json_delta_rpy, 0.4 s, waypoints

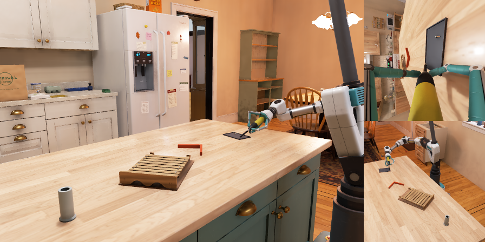R 641 -190 44, 26 86 -44, -53 -26 -81, 20, tips 0 -15 166, 15 10 166, -14 9 166. Base. Camera -245 1261 446, 69 -70 -20, -71 -70 -1

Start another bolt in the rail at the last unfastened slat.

{"arm": {"position": {"x": -6.8, "y": -1.2, "z": 5.6}, "rotation": {"roll": -0.2, "pitch": 0.0, "yaw": 0.0}, "grip": 0.03, "thumb": {"thumb_x": 0.0, "thumb_y": 11.6, "thumb_z": -7.0}, "index": {"index_x": -30.0, "index_y": -13.0, "index_z": -23.1}, "middle": {"middle_x": 26.9, "middle_y": -8.4, "middle_z": -19.1}}, "base": {"forward": 0.1, "left": -0.1, "turn_left": 0.0}}
